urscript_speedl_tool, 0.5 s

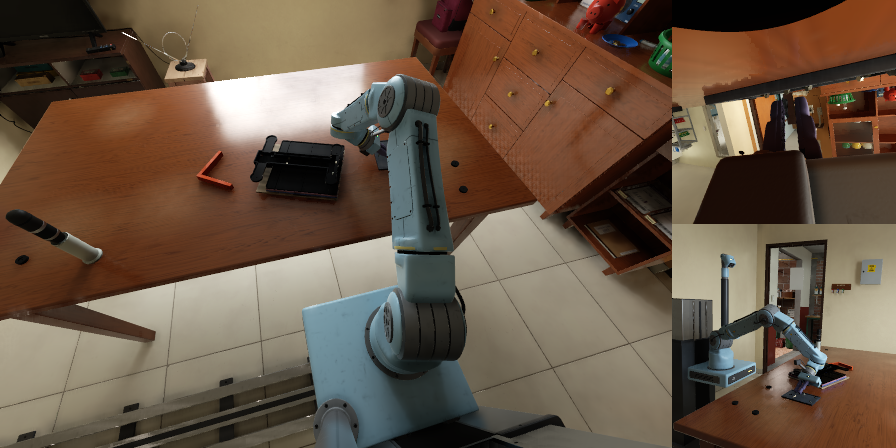R 181 614 683, 81 59 -3, 3 0 100, 11. Base. Camera 641, 0 84 54, 100 0 0

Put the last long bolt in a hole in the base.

speedl(in_tool([0.002, 0.001, 0.031, 0.00, 0.00, 0.00]), a=5)
rq_move(215)
set_base([0.000, 0.000, 0.000])
